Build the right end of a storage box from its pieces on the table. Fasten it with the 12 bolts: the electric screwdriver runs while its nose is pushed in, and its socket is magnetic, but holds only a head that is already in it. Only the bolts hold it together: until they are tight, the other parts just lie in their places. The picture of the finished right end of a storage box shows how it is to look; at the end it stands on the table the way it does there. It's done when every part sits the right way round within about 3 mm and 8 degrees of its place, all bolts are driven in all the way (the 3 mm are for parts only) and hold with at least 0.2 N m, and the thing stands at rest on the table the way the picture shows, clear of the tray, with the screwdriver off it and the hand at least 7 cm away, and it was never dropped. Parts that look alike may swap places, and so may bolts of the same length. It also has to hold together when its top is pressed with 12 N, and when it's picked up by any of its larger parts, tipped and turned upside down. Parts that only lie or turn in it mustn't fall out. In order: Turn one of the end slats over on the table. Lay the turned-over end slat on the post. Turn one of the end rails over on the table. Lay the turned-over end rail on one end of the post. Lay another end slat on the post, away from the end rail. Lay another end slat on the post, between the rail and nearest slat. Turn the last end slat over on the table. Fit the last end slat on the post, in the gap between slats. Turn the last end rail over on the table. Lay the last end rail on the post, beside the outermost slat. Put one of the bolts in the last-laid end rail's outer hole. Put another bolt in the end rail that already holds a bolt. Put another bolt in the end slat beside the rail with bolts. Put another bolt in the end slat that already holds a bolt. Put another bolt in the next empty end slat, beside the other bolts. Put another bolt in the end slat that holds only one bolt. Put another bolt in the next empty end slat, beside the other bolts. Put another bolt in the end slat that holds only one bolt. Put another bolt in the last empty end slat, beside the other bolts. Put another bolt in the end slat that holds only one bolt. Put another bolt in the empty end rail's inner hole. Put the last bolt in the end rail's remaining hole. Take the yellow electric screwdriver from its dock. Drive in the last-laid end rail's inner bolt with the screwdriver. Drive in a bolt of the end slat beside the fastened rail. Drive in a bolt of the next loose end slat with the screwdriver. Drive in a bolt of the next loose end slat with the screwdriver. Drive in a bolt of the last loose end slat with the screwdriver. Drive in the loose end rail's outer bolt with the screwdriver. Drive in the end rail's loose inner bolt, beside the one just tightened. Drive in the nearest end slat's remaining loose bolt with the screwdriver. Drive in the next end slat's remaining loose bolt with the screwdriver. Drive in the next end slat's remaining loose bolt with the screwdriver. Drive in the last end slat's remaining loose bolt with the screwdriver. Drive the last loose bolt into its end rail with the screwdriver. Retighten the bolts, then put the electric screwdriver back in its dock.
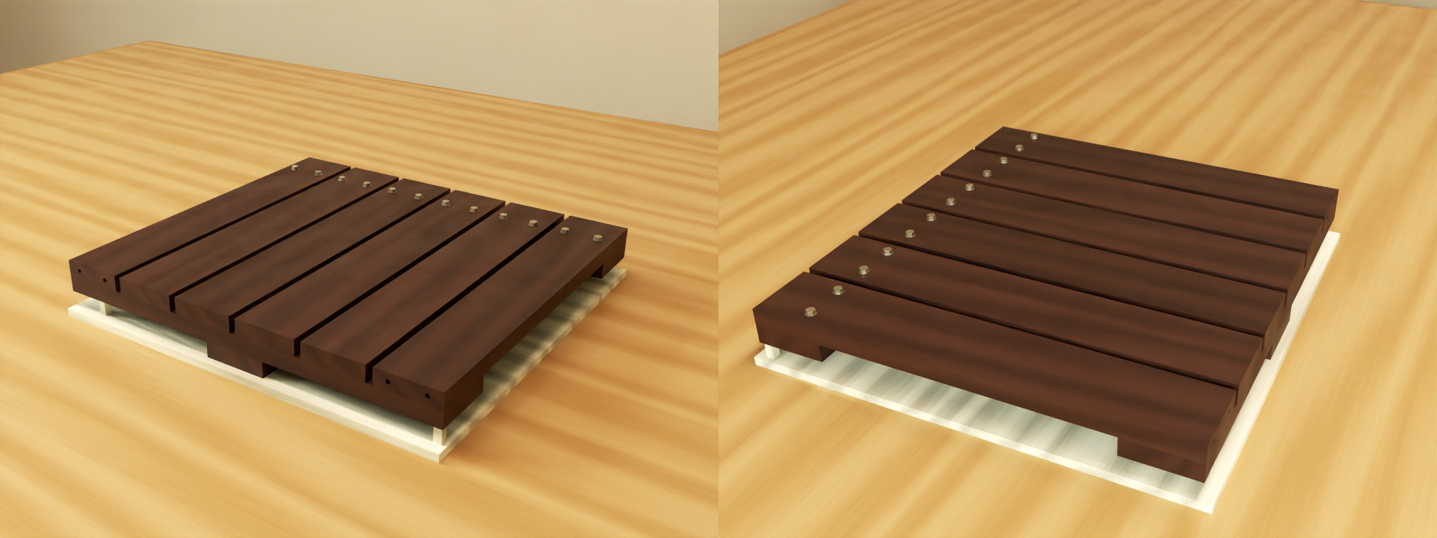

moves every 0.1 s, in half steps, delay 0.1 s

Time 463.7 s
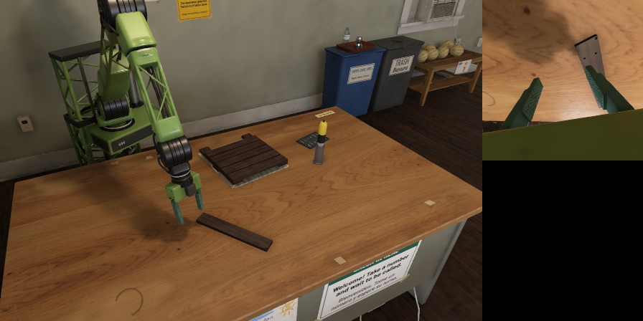C534 R456705459512599489567500575080e408551525

B524559443
B522562441
B519565440
B517566440
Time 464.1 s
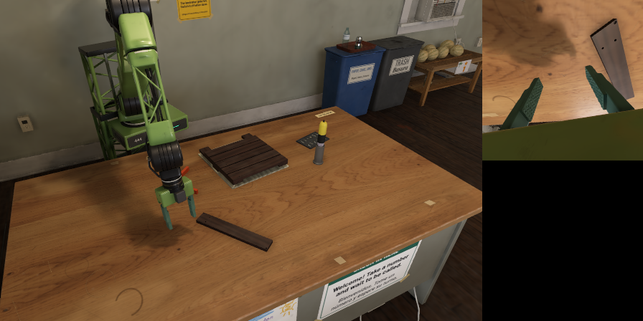C534 R448706453510599487579500562080e413551526

R500500500498500501500 B514567440
B511567441
B508565442
B504562444
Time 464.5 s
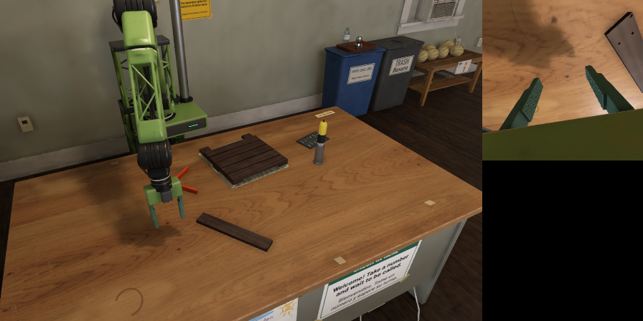C534 R438705453507599484589501546080e417551530

B501559447
B498556450
B497551454
B496546458
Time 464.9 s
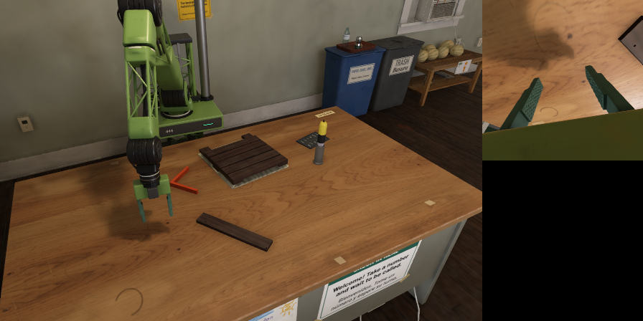C534 R427705459504599484595501532080e419551538

B494540462
B494534467
B495528472
R500502500 B495522478
